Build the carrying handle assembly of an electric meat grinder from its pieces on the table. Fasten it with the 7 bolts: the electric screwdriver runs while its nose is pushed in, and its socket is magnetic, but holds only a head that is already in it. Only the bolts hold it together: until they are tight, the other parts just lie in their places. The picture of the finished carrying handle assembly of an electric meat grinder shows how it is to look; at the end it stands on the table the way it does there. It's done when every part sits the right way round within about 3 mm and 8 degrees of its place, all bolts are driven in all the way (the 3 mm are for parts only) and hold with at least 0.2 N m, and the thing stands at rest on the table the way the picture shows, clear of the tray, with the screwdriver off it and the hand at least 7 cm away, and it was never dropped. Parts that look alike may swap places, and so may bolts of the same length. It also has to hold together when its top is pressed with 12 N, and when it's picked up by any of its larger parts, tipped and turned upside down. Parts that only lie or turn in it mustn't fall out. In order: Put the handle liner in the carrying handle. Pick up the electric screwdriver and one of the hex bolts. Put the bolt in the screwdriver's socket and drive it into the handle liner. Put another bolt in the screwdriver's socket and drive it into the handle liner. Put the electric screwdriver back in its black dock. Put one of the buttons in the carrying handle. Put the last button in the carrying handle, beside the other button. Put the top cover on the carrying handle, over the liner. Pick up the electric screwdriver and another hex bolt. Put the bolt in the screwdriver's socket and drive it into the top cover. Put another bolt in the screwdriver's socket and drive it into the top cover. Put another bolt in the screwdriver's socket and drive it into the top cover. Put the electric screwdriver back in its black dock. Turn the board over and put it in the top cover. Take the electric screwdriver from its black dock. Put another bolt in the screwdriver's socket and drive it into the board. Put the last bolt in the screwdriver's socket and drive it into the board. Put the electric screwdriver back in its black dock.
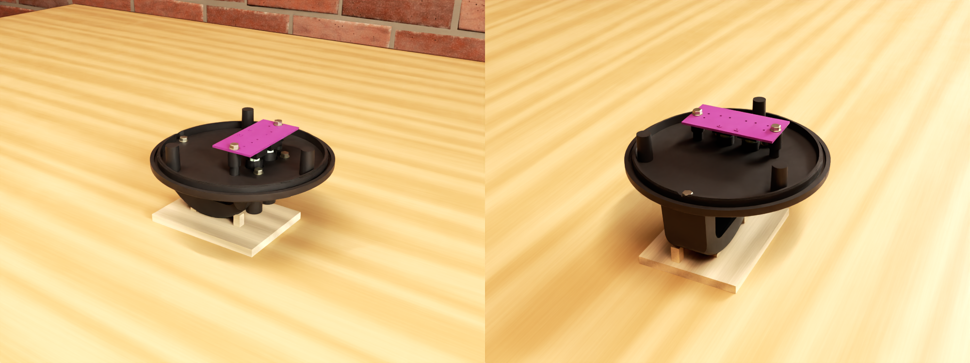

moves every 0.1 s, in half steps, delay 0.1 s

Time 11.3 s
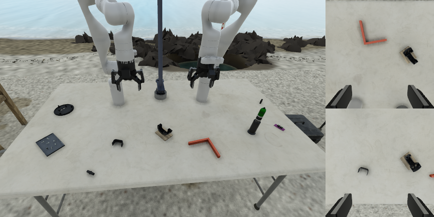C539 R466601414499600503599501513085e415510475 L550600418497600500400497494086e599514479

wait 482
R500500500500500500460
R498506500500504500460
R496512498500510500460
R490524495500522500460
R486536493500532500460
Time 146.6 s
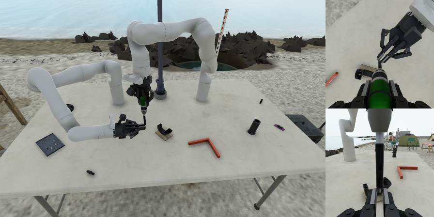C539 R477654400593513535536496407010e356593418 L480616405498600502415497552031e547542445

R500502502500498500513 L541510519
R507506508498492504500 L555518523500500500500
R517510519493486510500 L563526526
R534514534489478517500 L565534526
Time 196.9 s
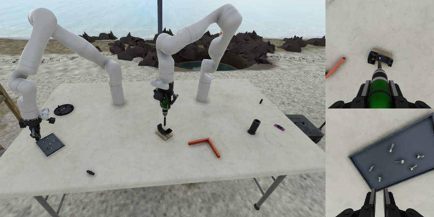C539 R332673395484598493546501411012e365535452 L507629417499600502415498552031e575529450

R500504498
hold
hold
R500500500
hold
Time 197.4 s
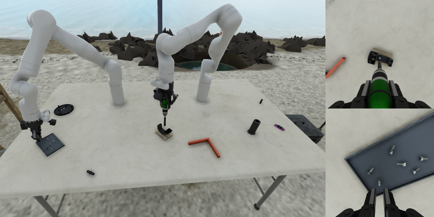C539 R331675395483598493546502411012e365536451 L507629417499600502415498552031e575529450

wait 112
R500502500
R500506500
R500510502
R500514502
R500516502
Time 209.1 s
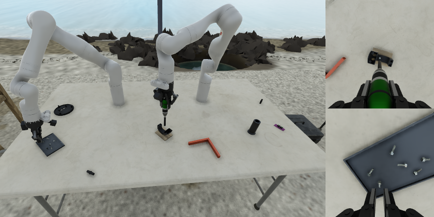C539 R331677395483598493546502411012e364537450 L507629417499600502415498552031e575529450

R502516500
R500510500
R500506500
hold
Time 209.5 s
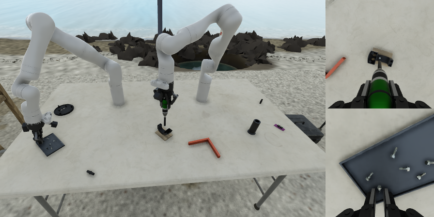C539 R332679395483598493546501411012e364538449 L507629417499600502415498552031e575529450

R500504502500502500494
R500504502500502500494
R500504502500500500494
R500504500500498500495
R502498500
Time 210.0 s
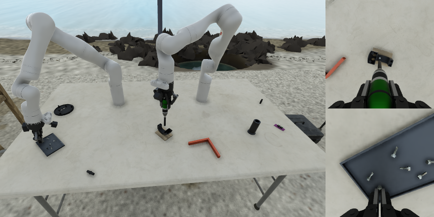C539 R331679395483598493545501411003e364538449 L507629417499600502415498552031e575529450

hold
R500504500
hold
hold
